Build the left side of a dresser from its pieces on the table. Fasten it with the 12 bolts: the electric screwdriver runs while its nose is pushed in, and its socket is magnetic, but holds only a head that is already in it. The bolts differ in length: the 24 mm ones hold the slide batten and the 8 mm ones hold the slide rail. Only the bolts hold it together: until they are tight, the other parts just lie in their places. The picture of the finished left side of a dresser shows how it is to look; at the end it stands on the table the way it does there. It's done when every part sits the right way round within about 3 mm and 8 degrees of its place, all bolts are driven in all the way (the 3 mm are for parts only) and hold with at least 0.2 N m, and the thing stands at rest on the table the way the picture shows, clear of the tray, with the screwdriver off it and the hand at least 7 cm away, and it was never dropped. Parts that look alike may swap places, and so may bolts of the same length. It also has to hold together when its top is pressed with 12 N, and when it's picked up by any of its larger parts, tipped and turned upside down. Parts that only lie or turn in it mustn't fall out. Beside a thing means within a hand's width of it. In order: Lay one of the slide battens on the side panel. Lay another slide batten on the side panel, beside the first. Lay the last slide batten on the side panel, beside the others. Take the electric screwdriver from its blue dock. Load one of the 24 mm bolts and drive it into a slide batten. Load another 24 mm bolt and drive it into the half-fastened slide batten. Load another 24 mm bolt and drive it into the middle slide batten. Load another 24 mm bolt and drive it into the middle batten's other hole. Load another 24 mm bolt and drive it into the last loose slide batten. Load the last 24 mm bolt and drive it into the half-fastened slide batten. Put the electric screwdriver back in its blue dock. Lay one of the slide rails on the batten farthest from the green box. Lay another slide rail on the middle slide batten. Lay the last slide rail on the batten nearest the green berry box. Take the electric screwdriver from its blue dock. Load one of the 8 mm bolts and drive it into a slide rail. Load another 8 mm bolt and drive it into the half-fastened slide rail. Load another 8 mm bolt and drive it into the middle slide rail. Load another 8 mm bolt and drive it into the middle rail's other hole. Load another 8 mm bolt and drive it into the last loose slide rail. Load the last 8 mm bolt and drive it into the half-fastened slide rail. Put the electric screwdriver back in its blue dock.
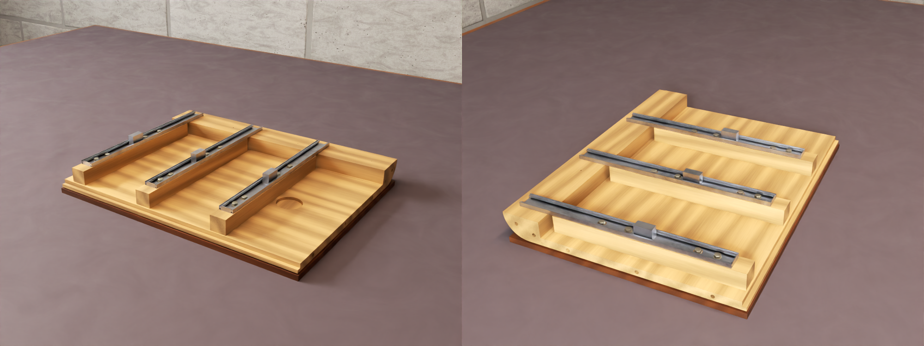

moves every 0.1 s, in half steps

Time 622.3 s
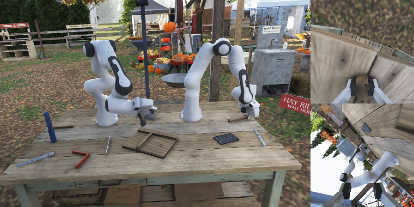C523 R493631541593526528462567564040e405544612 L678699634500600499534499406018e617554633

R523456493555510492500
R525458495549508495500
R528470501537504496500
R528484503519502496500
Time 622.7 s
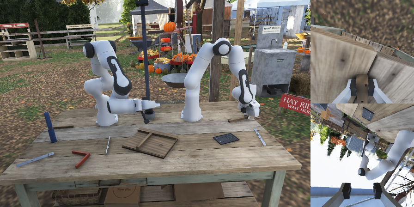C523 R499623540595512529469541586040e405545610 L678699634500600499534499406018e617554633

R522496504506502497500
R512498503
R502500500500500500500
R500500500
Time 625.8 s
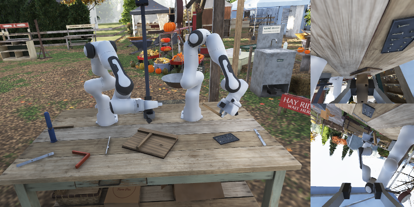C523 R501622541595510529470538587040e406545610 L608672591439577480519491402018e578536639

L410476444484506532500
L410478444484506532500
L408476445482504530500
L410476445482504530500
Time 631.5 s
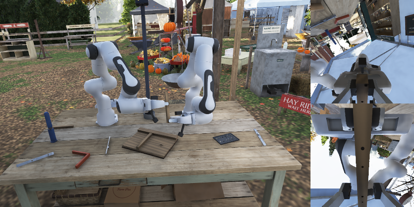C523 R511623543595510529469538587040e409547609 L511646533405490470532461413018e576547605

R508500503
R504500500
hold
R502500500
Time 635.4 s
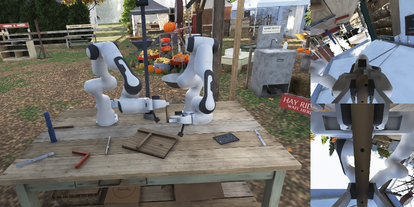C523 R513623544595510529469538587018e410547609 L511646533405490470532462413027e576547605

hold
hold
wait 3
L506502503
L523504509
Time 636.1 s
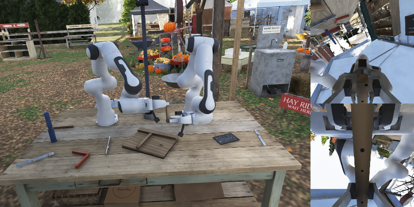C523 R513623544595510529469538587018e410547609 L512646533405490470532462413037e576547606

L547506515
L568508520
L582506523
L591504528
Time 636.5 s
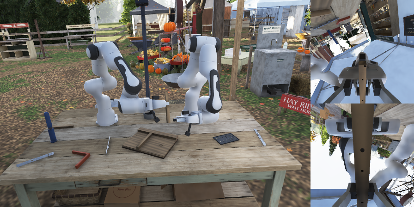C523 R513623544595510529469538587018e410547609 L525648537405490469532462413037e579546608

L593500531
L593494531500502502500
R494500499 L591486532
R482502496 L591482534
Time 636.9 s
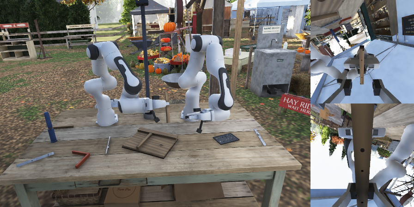C523 R513623544595510529469538587018e410547609 L545646544405490469532462413037e585545613

R468506494490498501500 L589480534
R456520499472496503500 L589480534
R451532507453492505500 L587480532
R454540511443490506500 L579484529
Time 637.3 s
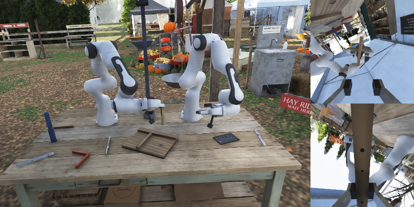C523 R505626543594515529467550580018e407545610 L561643550405490469532462413037e588543619

R459538509439486507500 L564486525
R463538510439484507500 L546490517
R467536510441480507500 L529492509
R471536511441478509500 L514496504
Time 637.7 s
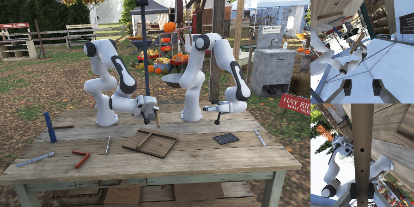C523 R496635546590534528457580541018e405543614 L574640555405489470532462413037e591543621

R473534509441476509500
R473532509443474510500
R473532509445472508500
R475530509445470508500
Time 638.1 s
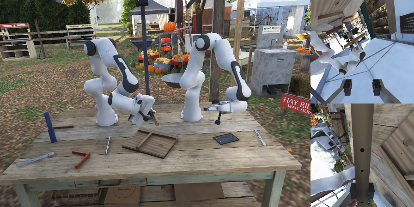C523 R490642547582551526449586494018e404542617 L574640555405489470532462413037e591543621

R475532511447468510500
R475530511449464510500
R473530509451462511500
R473530507451462511500
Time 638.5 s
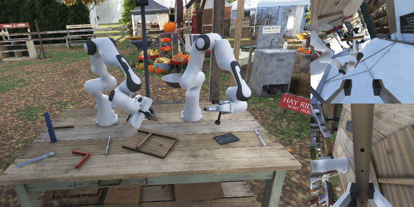C523 R485647549573564524450573454018e404541619 L574640555405489470532462413037e591543621

R473530509452460513500
R475530509454458513500
R475528509458454513500
R475530509460452514500
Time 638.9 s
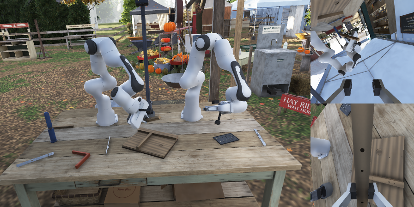C523 R478654551558579519469543415018e404540621 L574640555405489470532462413037e591543621

R473530507462452514500
R473530507464450514500
R473528509466450516500
R471530509468448517500
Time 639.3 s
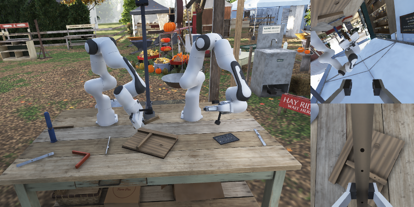C523 R473660553545588516498519402018e405540621 L574640555405489470532462413037e591543621

R471530509470446517500
R471534511472446517500
R471534511474446517500
R469534511478444520500
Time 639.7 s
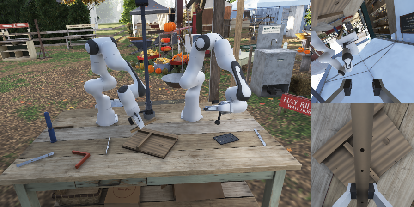C523 R467667555526596509541497409018e405541621 L574640555405489470532462413037e591543621

R467536510482444520500
R465540510484442520500
R462542512486444521500
R464544512488448521500
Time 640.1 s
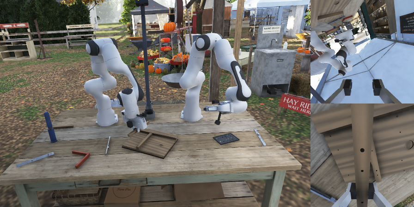C523 R459676557508600504576496436018e407542619 L574640555405489470532462413037e591543621

R471544511492458517500e522512484
R479540508495474509500
R490530503498488504500
hold
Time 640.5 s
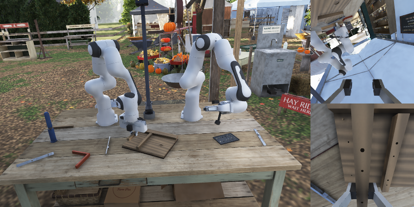C523 R455683559500600501589501454018e411544615 L574640555405489470532462413037e591543621

hold
R500500500
hold
hold
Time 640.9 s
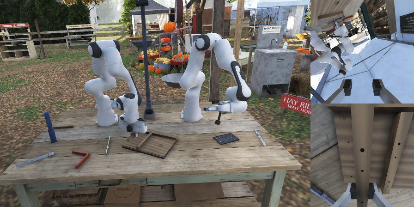C523 R455685559499600501589501454018e412545615 L574640555405489470532462413037e591543621

hold
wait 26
R492506503
R481514510
R472522515
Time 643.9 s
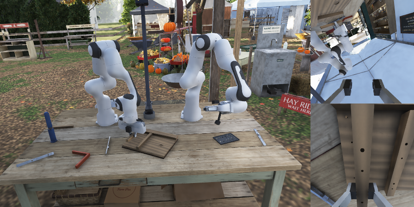C523 R452687560500600501589501454018e411545614 L574640555405489470532462413037e591543621

R472524515
R479524512
R487524507
R496520504
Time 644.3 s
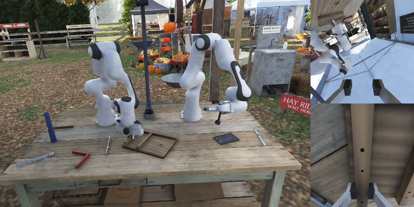C523 R448692562499600501589501454018e412546611 L574640555405489470532462413037e591543621

R498516502
R500510500
R500508500
R502506500
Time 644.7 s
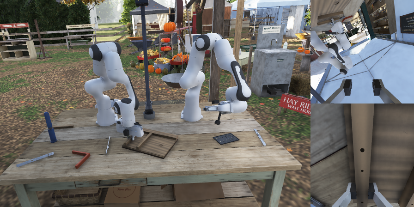C523 R448694563499600501589501454018e414548609 L574640555405489470532462413037e591543621

hold
R500502500
R500502500
R500504500
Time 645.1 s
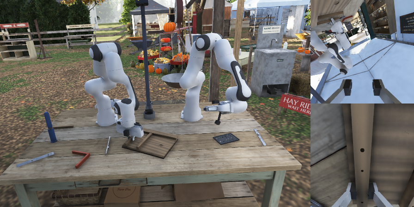C523 R448695563499600501589501454018e414548609 L574640555405489470532462413037e591543621

hold
R500502500
R500504500
hold
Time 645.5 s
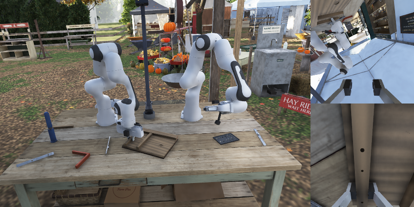C523 R448695563499600501589501454018e415549608 L574640555405489470532462413037e591543621

R500504500
hold
R500504500500500500500
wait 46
R500504500500500500522
L486502498500500498500
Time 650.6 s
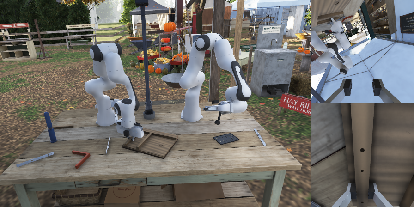C523 R448695563499600500589501454018e415549608 L574640555405489470532462413037e591543621

L466504496501502494500
L438508493501508488500
L415510490502512480500
R500498500 L399512489503516474500
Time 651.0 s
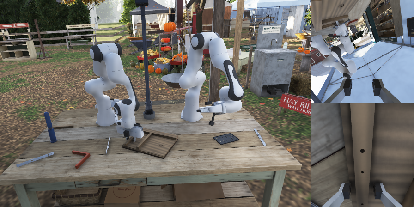C523 R448696563499600501589501454040e415549608 L562642554403497475524460411037e585541622

L397512488505518472503
R500492500 L396514490505522470500
R500482500 L396514490506524468500
R492464499 L396514490506528468500
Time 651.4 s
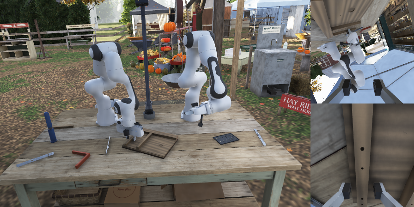C523 R448693563499600500589501454040e414548609 L537645551402521494498461408040e574538625

R478450498 L396512490505532470500
R451448492 L398512493507534473500
R419458487 L398514496509534475500
R397474484502502500500 L398514498508536479500
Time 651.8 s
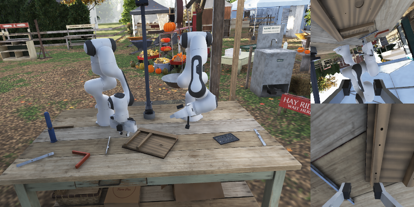C523 R435683561499600500589501454040e404541617 L515648550410538520467470410040e568539622

R393484484502504500500 L397512500510538481500
R393490486500506502500 L399512501512538485500
R393492484500508502500 L399512501512536487500
R393494482500510502500 L399514503513534491500e492540425
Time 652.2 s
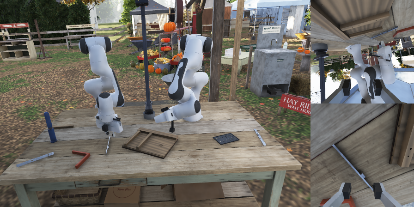C523 R415681558499600500587501451040e395539621 L496650550422544545443482420040e565544609

R393494482500510502500 L397512504513532493500
R393494484498510502500 L401514505515528496500
R393494484498512502508 L401512507512526497500
R393496484498512502500 L415514508510520501500
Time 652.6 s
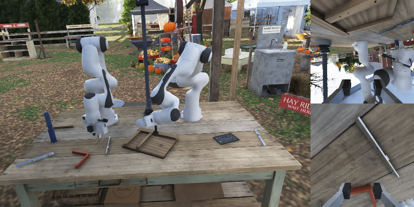C523 R392680554499600499583501445040e389538622 L475653551437541565426492433040e561555593

R391496484498512502500 L430512510508514501500
R391494482498512502500 L452512511506506501500
R389492481498514502500 L468510515
R391492482498514502500 L485508512
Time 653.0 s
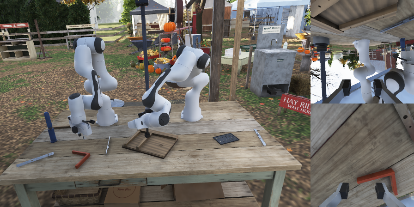C523 R366678550498600498577500436048e384539620 L463656554442538572421495439040e557562587

R391494482498514502500
R393494484498514502500 L498500502500500500500
R393494484498516502500
R391494484498516502500e487512470
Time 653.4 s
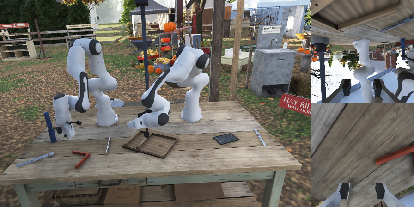C523 R343677547498600497570499429048e380540616 L462656555442538572421495439040e556562587

R391494484498514502500
R391494484498514502500
R393496484498516500500
R393494486498516500500
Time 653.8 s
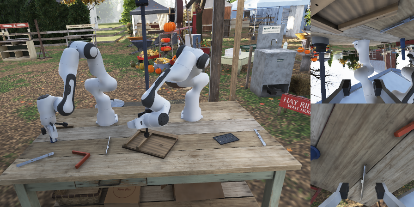C523 R320676543498600496562498422048e376544609 L462656555441538571421495439040e556562587

R393494488498516502500
R392494490500516502500
R392494490500516500500e470528464
R392492494500516500500
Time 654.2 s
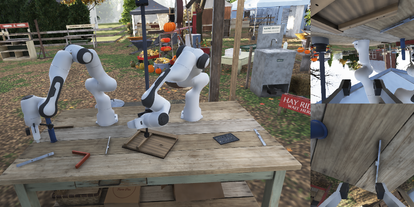C523 R300674541497600496554498416048e369549602 L462656555441538571421495438040e556562587

R392494498500514500500
R391494504500514500500
R392496508500516500500
R394496514500516500500e458538477
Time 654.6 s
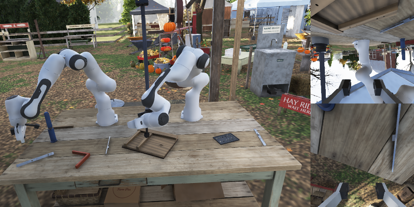C523 R277673541498600497544498410048e360557596 L462656555441538571421495438040e556562587

R397498525500514498500
R403498539500514498500
R409498558502516500500
R431502575502514500500
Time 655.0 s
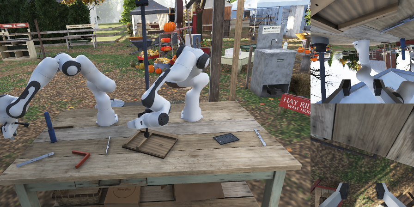C523 R254673551499600499533499405048e350564594 L462656555441538571421495438040e556562587

R455504594500514500500
R484508603500514500500e495482524 L500500500
R510510604502514500500
R531512600502512500500
